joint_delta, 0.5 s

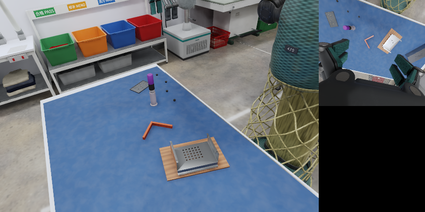R joints 165 4 -1 102 -5 -63 0, 685 -264 603, 0 0 -100, 0 100 0, 112. Torso joints 743. Base. Camera 1093 516 831, -32 -72 -61, -88 46 -9

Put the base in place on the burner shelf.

R488488528485507496496500 B500500553
